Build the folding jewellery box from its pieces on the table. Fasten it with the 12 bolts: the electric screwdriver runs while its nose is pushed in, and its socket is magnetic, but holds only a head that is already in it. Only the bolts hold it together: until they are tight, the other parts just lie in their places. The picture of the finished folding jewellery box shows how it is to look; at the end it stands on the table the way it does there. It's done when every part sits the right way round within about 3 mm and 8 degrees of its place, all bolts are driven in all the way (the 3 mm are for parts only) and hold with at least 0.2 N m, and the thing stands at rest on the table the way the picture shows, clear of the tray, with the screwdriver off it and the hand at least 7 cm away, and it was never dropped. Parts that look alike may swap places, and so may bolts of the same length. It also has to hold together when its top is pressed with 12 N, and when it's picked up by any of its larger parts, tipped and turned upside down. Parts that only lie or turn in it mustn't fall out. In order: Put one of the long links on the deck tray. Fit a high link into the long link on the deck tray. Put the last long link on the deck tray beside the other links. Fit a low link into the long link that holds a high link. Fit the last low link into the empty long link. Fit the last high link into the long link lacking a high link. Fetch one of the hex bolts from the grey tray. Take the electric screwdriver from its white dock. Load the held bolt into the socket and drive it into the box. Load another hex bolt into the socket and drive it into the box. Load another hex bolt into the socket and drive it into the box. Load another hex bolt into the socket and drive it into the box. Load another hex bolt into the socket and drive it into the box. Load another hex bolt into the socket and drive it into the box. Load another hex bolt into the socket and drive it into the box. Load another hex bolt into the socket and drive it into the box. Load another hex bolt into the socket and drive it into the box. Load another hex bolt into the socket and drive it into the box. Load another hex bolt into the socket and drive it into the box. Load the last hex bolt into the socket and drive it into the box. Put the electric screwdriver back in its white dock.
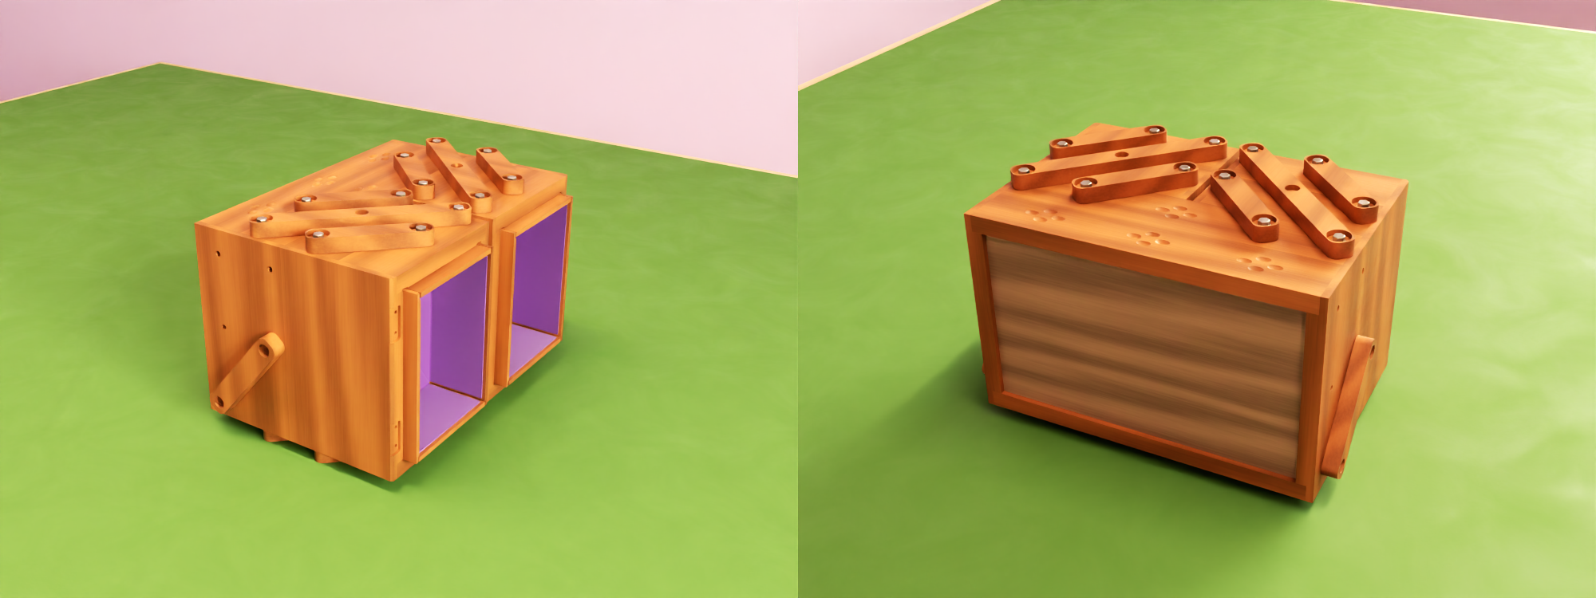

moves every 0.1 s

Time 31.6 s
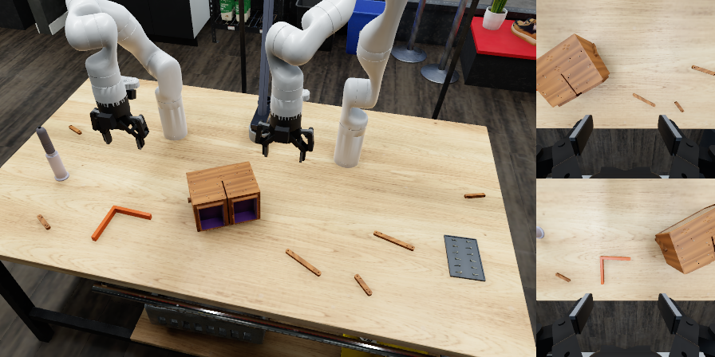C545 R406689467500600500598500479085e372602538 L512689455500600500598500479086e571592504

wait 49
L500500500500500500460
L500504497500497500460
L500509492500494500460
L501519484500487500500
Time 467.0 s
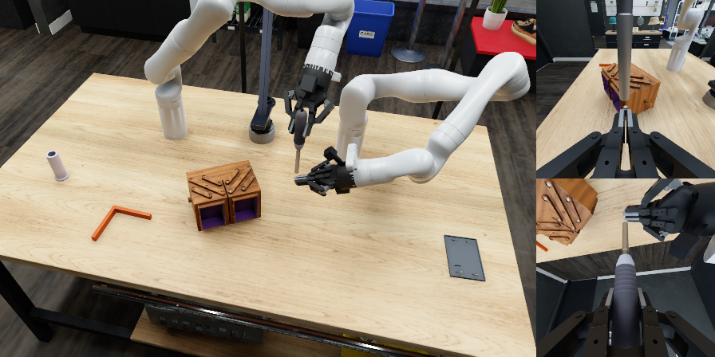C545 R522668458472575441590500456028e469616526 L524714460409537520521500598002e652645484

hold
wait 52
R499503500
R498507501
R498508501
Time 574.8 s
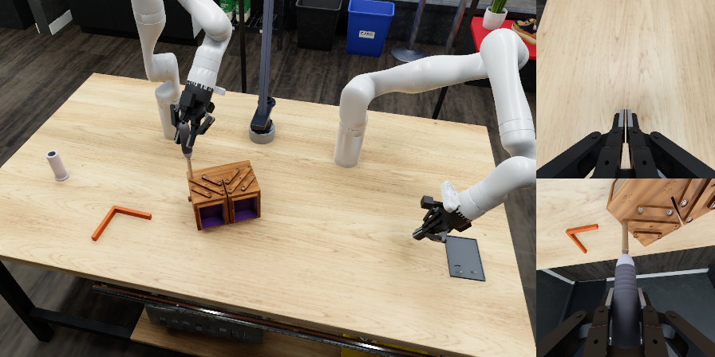C545 R445690473471575441590501457028e414588559 L607739431450586511516497599002e648632492

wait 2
L500500500500500500507
R499503499 L502500500502496500500
L503501499505491499500
R499505499 L506502498510483498500
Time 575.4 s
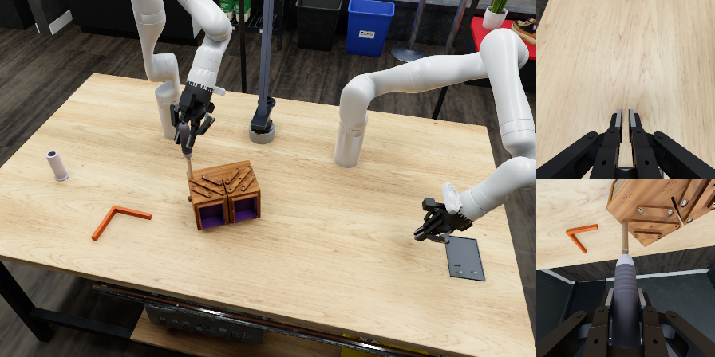C545 R445690473471576441590501457028e414588559 L608739431450586511507491599008e647632491

R499506500 L507503497514476497500e488494490
R500507500 L511505497516472496500
R500507500 L509505496516472495500
L510505497516472495500
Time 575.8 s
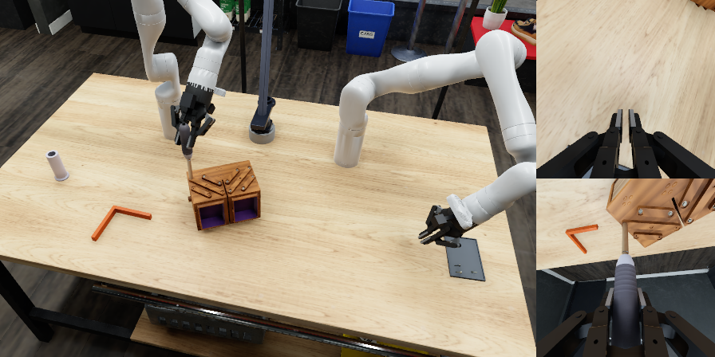C545 R445691473471575441590501457028e415588558 L612741429450586511466469589008e643630487

L509504496515473495500
R499506500 L510505498515473495500
L508505497514473495500
R500507500 L510505497514473494500
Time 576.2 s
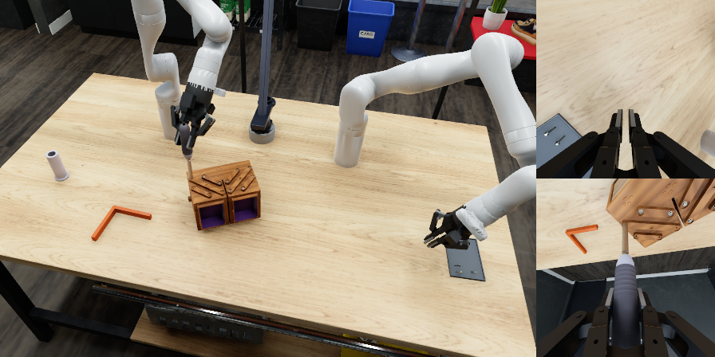C545 R445691473471575441590501457028e415588558 L616743428452587510432456558008e639629483

L509504497513473493500
L509504497513473493500
L510504497512474493500
R499507500 L510504497512474493500
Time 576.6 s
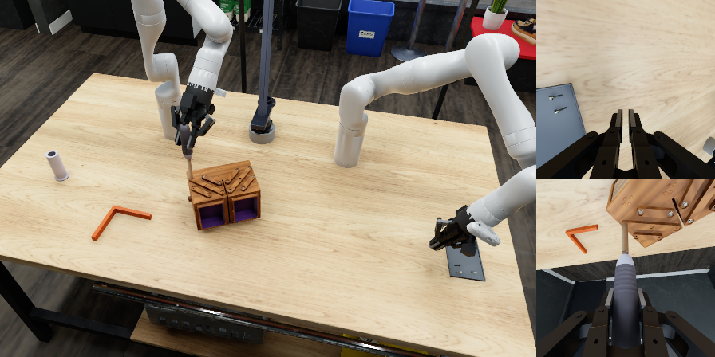C545 R445691473471575441590501457028e415588557 L620745427457590509412456517008e633627479

L509504497511474492500
R500507500 L508504497510474492500
R500507500 L509504497509474492500
L510503497509474491500
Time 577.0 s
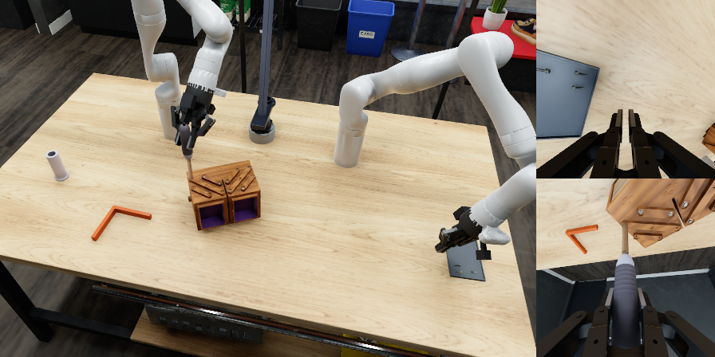C545 R445691473471575441590501457028e415588557 L625747425464593508409467474008e627624476

R500508500 L508504497508474491500
L509504498507473491500
L509504498506473491500
R499508500 L508503497506474491500
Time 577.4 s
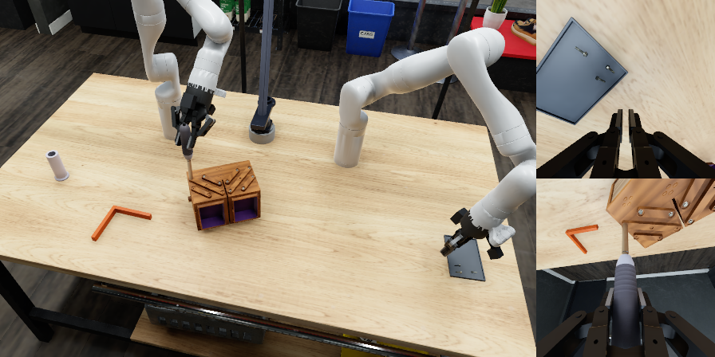C545 R445691473471575441590501457029e415588557 L628749424473596505425482437008e620621473

L508504497505474491500
L509504497504474490500
L509503497503474490500
R500509500 L508503497502474490500
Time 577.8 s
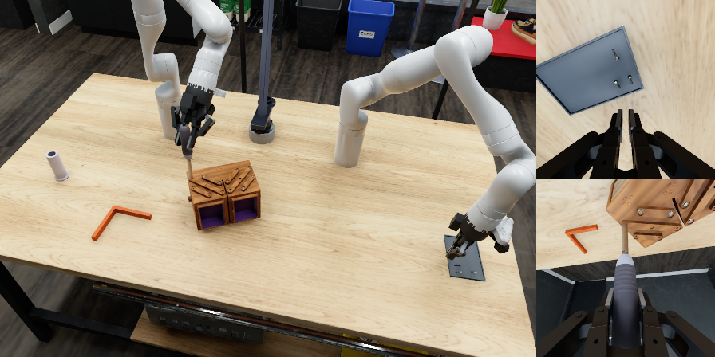C545 R445691473471575441590501457028e415588557 L633750423485599503454495411008e611619470

L509504498501474491500
L507504497501474491500
L507503498500476491500
L505502497499482493500
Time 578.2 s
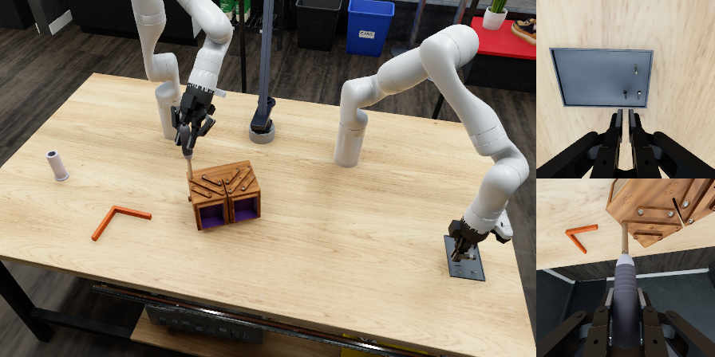C545 R445691473471575441590501457028e415588557 L636752422497600500490500401008e601618467

R499509500 L504501499500489496500
L501501500
hold
hold
hold
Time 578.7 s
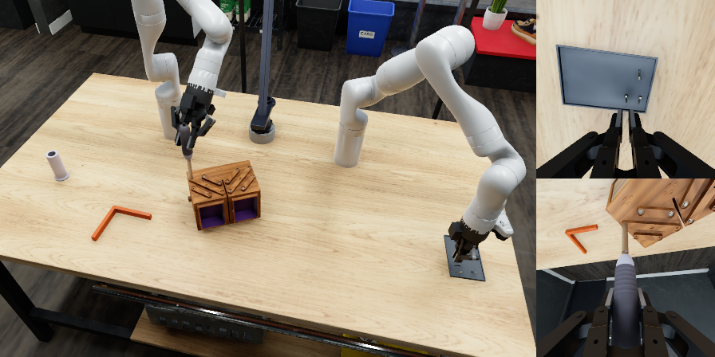C545 R445691473471575441590501457028e415588557 L637752422499600500496500400008e599618466

hold
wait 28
R499505500 L501504500
R499500501 L503509499
R502487500 L503514500500501500500
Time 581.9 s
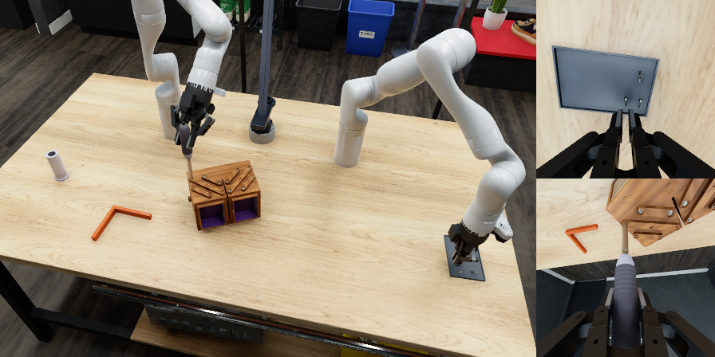C545 R445690473471575441590501457028e415588558 L638755422499600500496500400008e600619465

R505473499 L503515500
R518467496 L501513500
R534476493 L500508500
R546486491 L500504500
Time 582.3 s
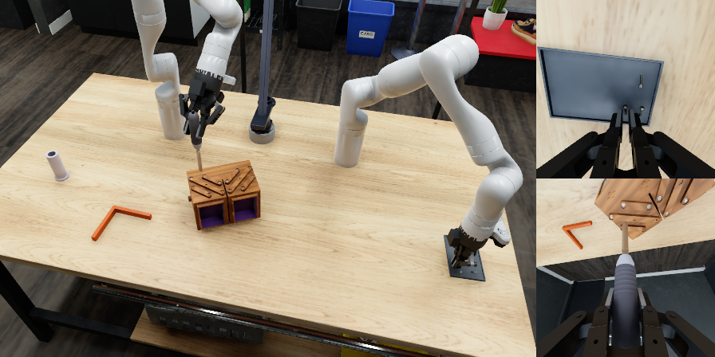C545 R455679471472576441590500457028e415588558 L638759422499600500495500400008e601622463

R549489490499500500500 L500505501
R549491489
R549491489
R550491491
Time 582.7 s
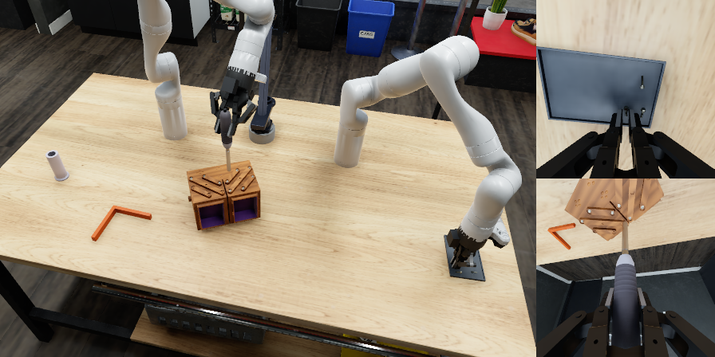C545 R477675467472576441590500457028e426593541 L638760422500600500495500400008e602622463

R549491491
R550491491
R550491490499500500500
R550491490
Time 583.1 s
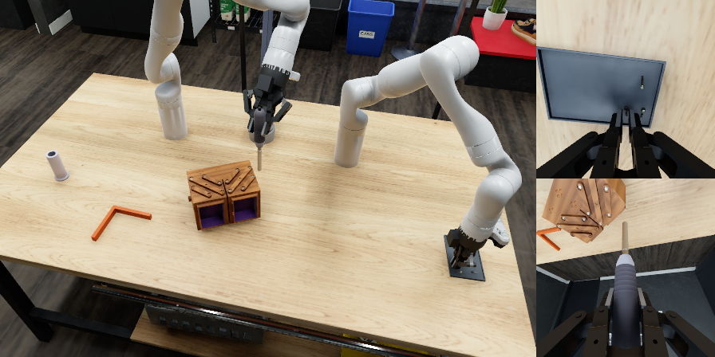C545 R498671463472576441590500457028e443601530 L638760422500600500495500400008e602622463

R548491489
R545493490
R542495492
R533498493
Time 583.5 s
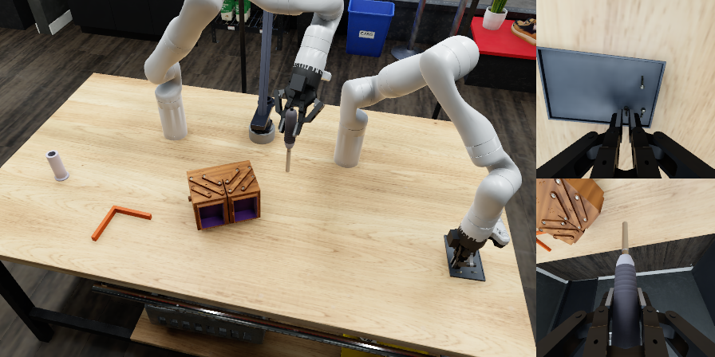C545 R517669459472576441590500456028e462612526 L638760422500600500495500400008e602622463

R522500496
R511500497
hold
R501499500
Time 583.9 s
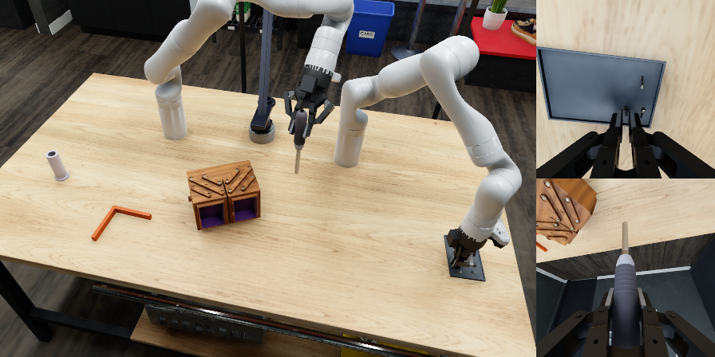C545 R522669459472575440590499457028e468616525 L638760422499600500495500400008e602622463

hold
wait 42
L500501500500500500495
hold
hold
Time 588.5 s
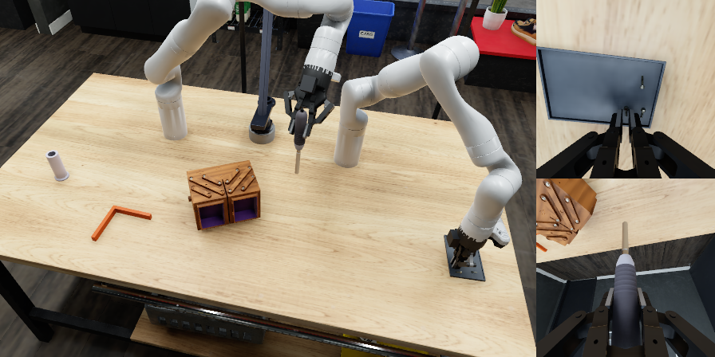C545 R522669459472575440590499457028e468616525 L638760422500600500495500400003e602622463

hold
hold
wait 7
L500499500
L499494499
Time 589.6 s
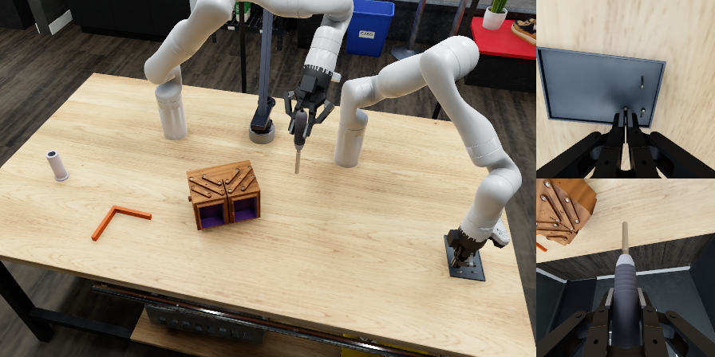C545 R522669459472575440590499457028e468616525 L638760422499600500495500400002e602622463

L498485499500502500500
L496472501500509500500
L491465505500517500500
L485460506500526500500
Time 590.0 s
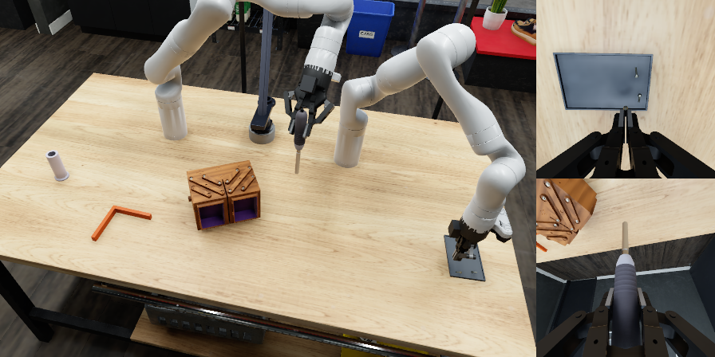C545 R522669459472575440590499457028e468616525 L636750423500600500482500402002e599616468

L481460507500532501500
L480460507500533502500
L480464508501532502500
L477469508500532503500
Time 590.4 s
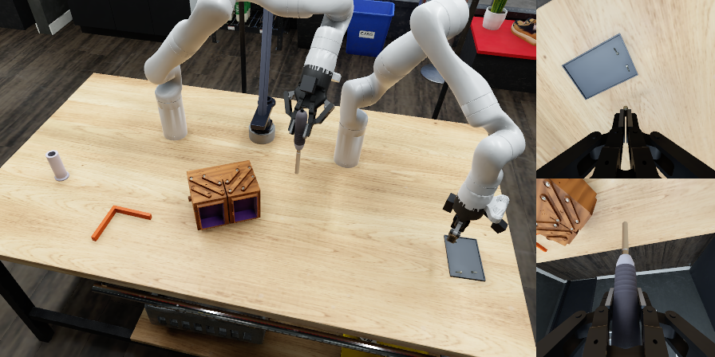C545 R522669459472575440590499457028e468616525 L627733426498600500438499422002e596606481

L475474508500531504500
L474479509500530505500
L472482508500529506500
L473485510499528507500
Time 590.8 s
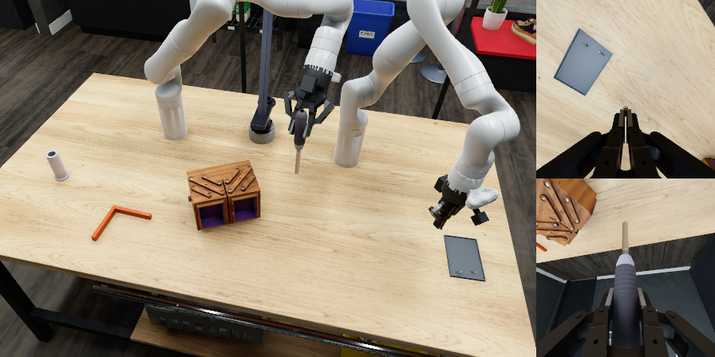C545 R522669459472575440590499457028e468616525 L615723429492600502410493458002e595600490

L472487511498527508500
L472490511498526509500
L471492511498525510500
L470494511498524511500
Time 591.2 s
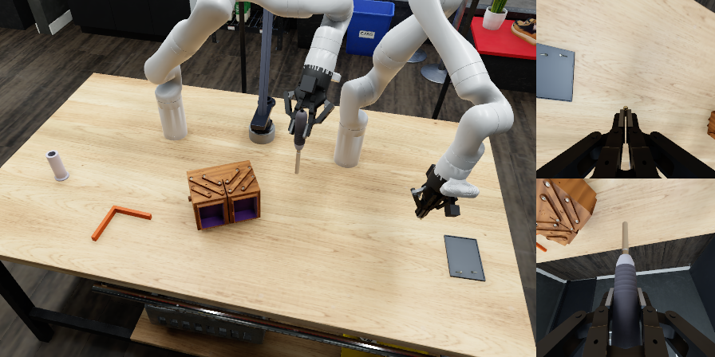C545 R522669459472575440590499457028e468616525 L603718434480598504402481497002e597598495

L471494510497524512500
L470497510496523513500
L470498511495522514500
L469499510495521514500
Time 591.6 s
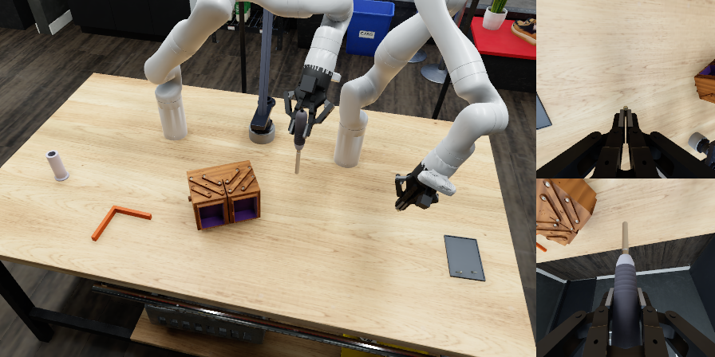C545 R522669459472575440590499457028e468616525 L589716438465593507412465533002e601598498

L471499509494520515500
L470499510494520516500
L472500511493519517500
L471500511492518518500
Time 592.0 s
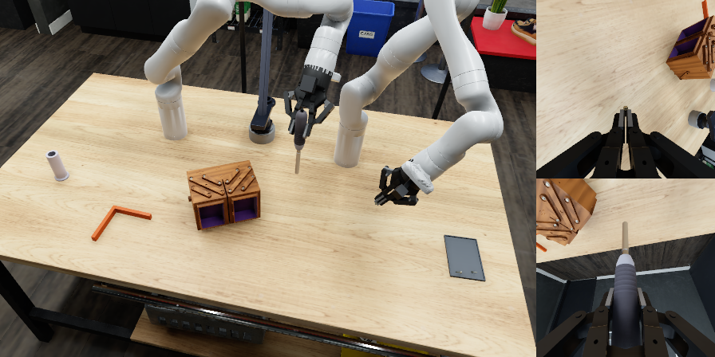C545 R522669459472575440590499457028e468616525 L576715443448585511436453561002e608601497

L472500510491517518500e528513497
L471499510490517519500
L472499509489516519500
L472500509489514520500
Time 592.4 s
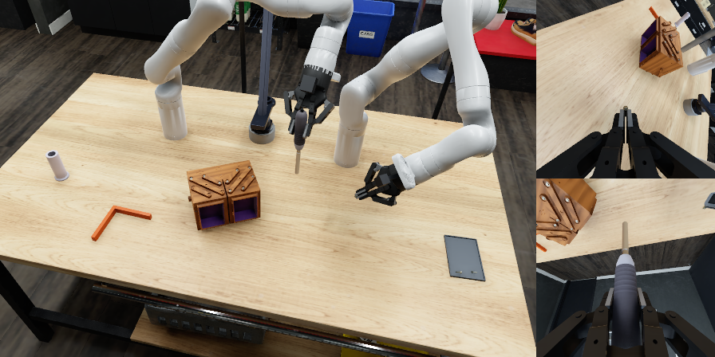C545 R522669459472575440590499457028e468616525 L563715447430570515468451581002e620607495

L472500509488513521500
L471500510487513522500
L471499510486511522500
L471498511486510522500
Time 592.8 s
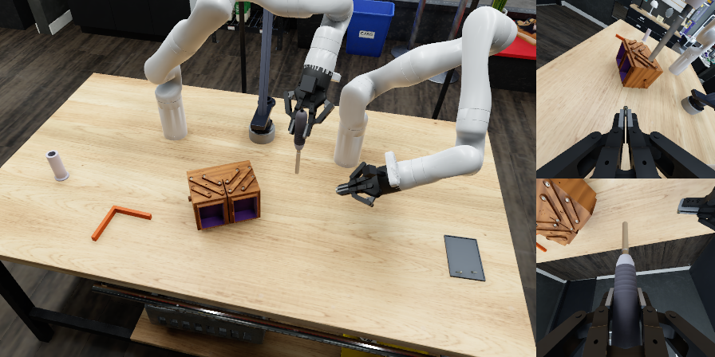C545 R522669459472575440590499457028e468616525 L551714451415549518499464593002e635620490

L471498512486509522500
L470499512485508523500
L468500511486506522500
L464501510488503518500
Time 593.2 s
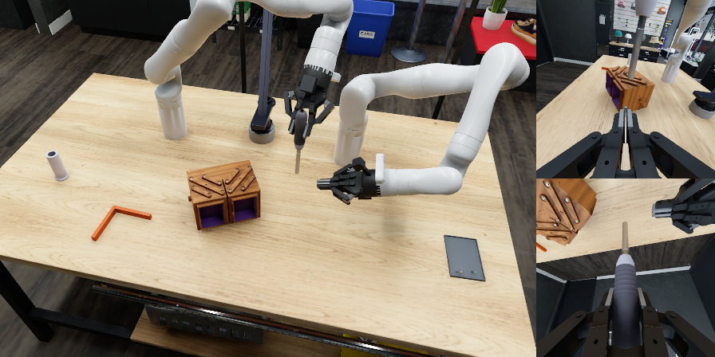C545 R522669459472575440590499457028e468616525 L538714456405523521519489598002e649642484

L462503510491502513500
L471504508
L483503505499500501500
L493501502
